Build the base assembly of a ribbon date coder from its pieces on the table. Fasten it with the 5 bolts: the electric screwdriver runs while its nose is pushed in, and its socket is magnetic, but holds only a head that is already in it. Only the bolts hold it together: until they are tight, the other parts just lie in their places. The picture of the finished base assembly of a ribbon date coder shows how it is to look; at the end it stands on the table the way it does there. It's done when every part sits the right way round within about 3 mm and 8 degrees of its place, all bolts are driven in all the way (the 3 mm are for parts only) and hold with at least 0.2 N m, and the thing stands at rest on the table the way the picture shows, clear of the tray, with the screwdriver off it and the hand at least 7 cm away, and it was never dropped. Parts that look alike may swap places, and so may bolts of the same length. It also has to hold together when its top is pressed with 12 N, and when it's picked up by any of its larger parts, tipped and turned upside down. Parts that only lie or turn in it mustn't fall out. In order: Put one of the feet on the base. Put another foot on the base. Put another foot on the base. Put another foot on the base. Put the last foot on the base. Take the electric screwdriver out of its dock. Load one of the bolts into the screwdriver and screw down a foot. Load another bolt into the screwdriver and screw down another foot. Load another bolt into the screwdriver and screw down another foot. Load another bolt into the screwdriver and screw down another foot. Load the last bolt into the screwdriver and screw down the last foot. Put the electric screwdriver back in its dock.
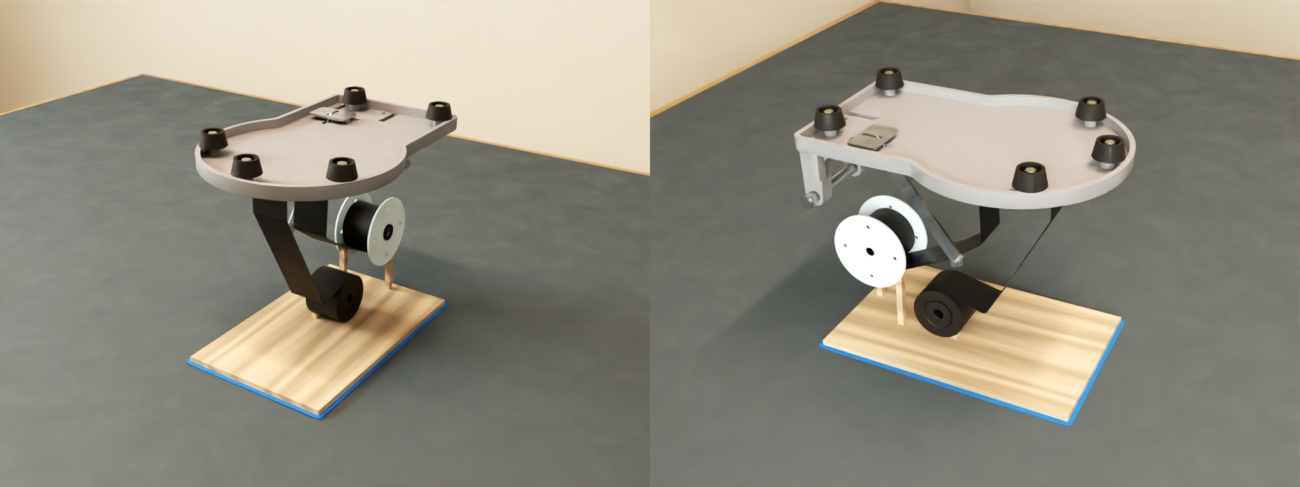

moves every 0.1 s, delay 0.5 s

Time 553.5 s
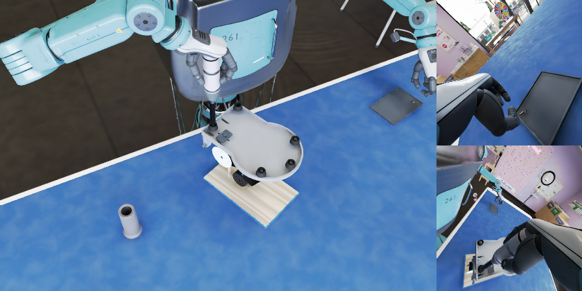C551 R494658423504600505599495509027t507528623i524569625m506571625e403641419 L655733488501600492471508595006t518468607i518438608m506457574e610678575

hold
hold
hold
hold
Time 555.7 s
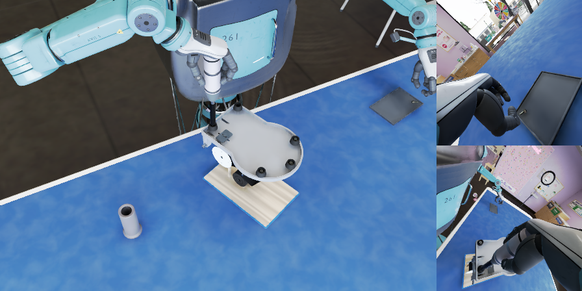C551 R495659423505600505599495509027t507528623i524569625m507571625e403641419 L655733488501600492471508595006t518468607i518438608m506457574e610678575

hold
R500499500
Ri499493499
R500501500
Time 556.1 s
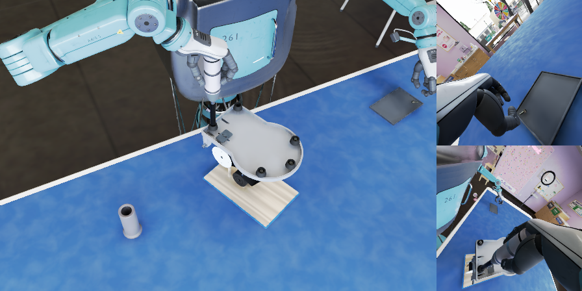C551 R495659423504600504599495509027t508528623i524569625m507571625e403641419 L655733488501600492471508595006t518468607i518438608m506457574e610678575

R500503500
R499506500i499493498
R499508500
R499507500
Rm499491497
R500505500
hold
R500505500
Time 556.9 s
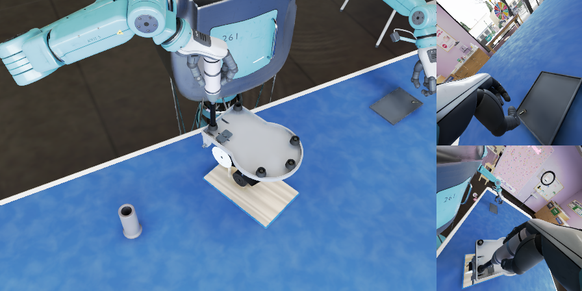C551 R495659423505600504599495509027t508528623i525568625m507571625e403641419 L655733488501600492471508595006t518468607i518438608m506457574e610678575

hold
hold
R500505500
hold
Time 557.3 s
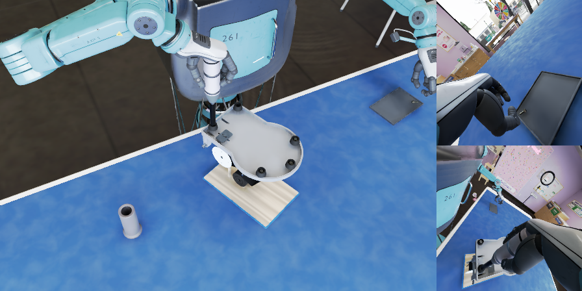C551 R494660423505600504599495509027t508528623i525568625m506571625e402641419 L655733488501600492471508595006t518468607i518438608m506457574e610678575

hold
R499505500
hold
hold
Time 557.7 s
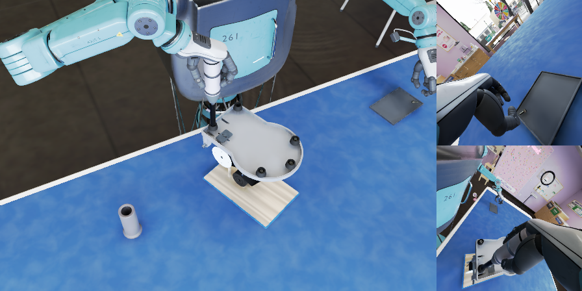C551 R495660423505600504599495509027t507528623i525568625m506571625e403642419 L655733488501600492471508595006t518468607i518438608m506457574e610678575

hold
hold
R500505500t504520494i498492498m500489496
R500507500t504521494i498491498
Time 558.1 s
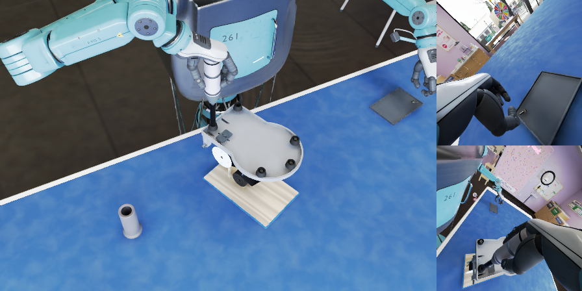C551 R495660423505600504599495509027t507528623i525568625m506571625e403642419 L655733488501600492471508595006t518468607i518438608m506457574e610678575

R500509500
R499512500t505521494
R499513500
R499513500t510522494i498491498m499489497
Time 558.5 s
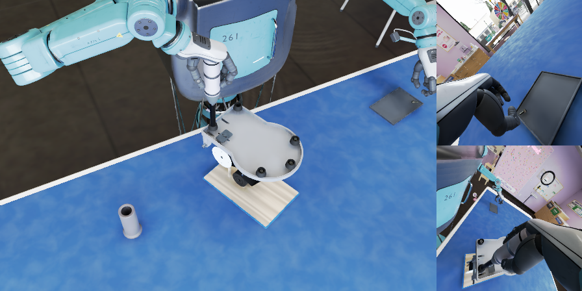C551 R494661423505600504599495509027t507528623i525568625m506571625e402642419 L655733488501600492471508595006t518468607i518438608m506457574e610678575

hold
R500513500
hold
hold
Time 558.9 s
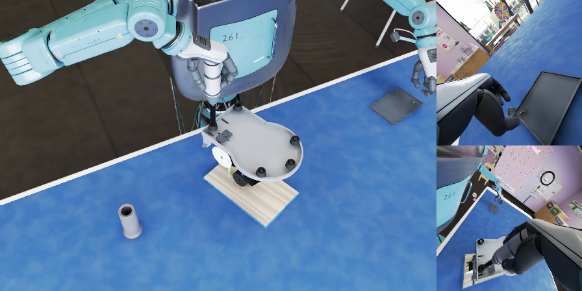C551 R495661423505600504599494509026t506528623i525568625m507570625e402642420 L655733489501600492471508595006t518468607i518438608m506457574e610678575

hold
R499513501
hold
hold
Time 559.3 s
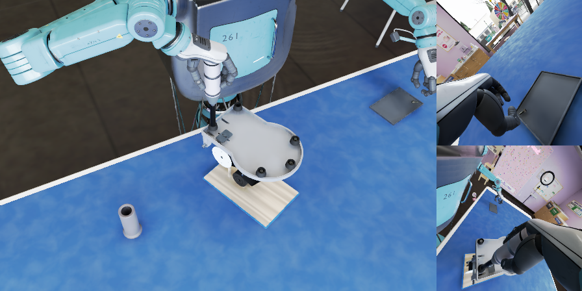C551 R495661423506600504599494509026t508528623i524568625m506570624e402642420 L655733489501600492471508595006t518468607i518438608m506457574e610678575

hold
hold
R499511500
hold
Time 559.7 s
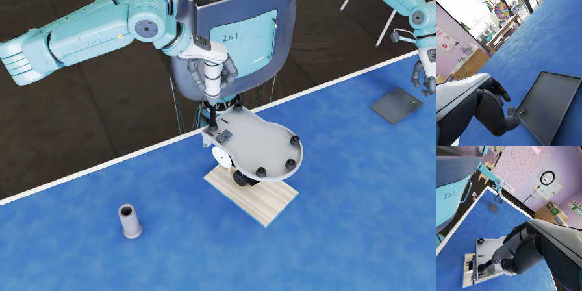C551 R495662423505600504599494509026t508528623i524568625m506570624e402642420 L655733489501600492471508595006t518468607i518438608m506457574e610678575

hold
R499510500
hold
hold
